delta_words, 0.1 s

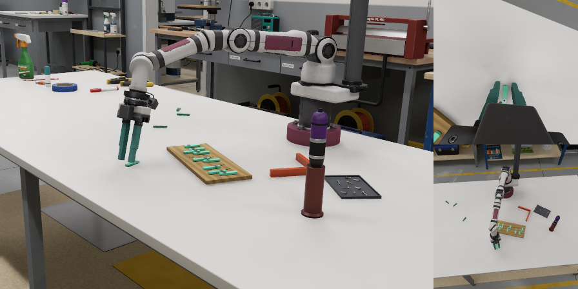R -228 425 1351, -15 96 -23, -84 0 54, 24. Camera 1213, 1 27 96, 100 -2 0

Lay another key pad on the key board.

R right 1 down 7 near 1
